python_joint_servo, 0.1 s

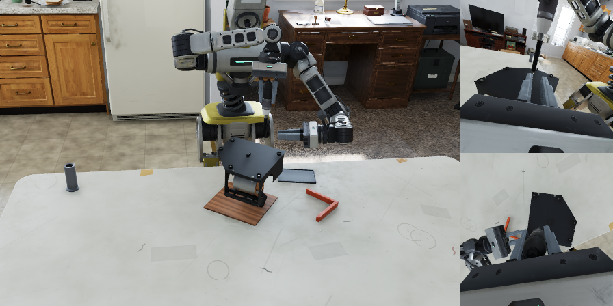R joints 116 9 -86 84 -85 101 -88, 461 5 406, 32 -10 -94, -30 -95 0, 30. L joints 43 27 -30 77 -56 87 -75, 462 65 273, -26 -96 -10, -96 26 -1, 17. Torso joints 423. Base. Camera 1886 -377 1037, -85 16 -49, 17 99 3
right.servo_j([2.018, 0.151, -1.507, 1.460, -1.486, 1.759, -1.541])
right.gripper.move(0.030)
left.servo_j([0.756, 0.477, -0.529, 1.341, -0.969, 1.512, -1.302])
left.gripper.move(0.017)
torso.move(0.423)
base.move(0.000, 0.000, 0.000)

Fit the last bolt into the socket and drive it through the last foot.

right.servo_j([1.986, 0.057, -1.529, 1.404, -1.512, 1.726, -1.507])
right.gripper.move(0.000)
left.servo_j([0.746, 0.641, -0.498, 1.457, -0.985, 1.535, -1.232])
